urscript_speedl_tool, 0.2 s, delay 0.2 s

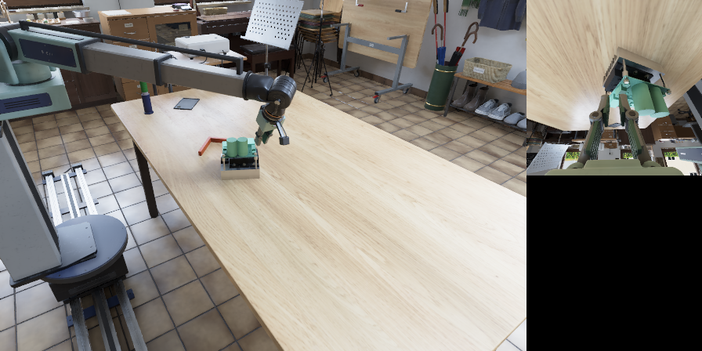R -3 522 1013, -25 87 42, -86 0 -52, 15. Base. Camera 1428, 0 55 84, 100 -1 0

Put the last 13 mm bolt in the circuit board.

speedl(in_tool([-0.110, -0.043, 0.028, -0.25, 0.18, -0.60]), a=5)
rq_move(215)
set_base([0.000, 0.000, 0.00])
